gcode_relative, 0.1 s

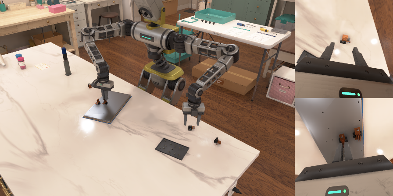R 436 -57 820, 1 0 -100, 38 -93 0, 6. L 277 481 813, 0 0 -100, -66 75 0, 58. Base. Camera 1246 1035 1683, -62 -56 -54, -67 74 0

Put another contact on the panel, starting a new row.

T1 G91 G1 X0.2 Y0.3 Z-0.8 A0.0 B0.0 C0.0 S3.5
T2 G91 G1 X-0.7 Y0.0 Z-1.5 A0.0 B0.0 C0.2 S57.9
